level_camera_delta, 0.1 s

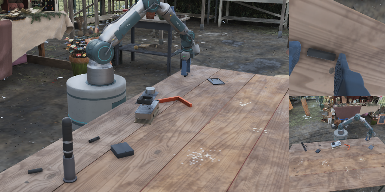R 296 673 2333, 7 99 12, 43 -14 89, 60. Base. Camera 703, 0 34 94, 100 -1 0

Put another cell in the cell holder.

R500505501501500499500 B500500500
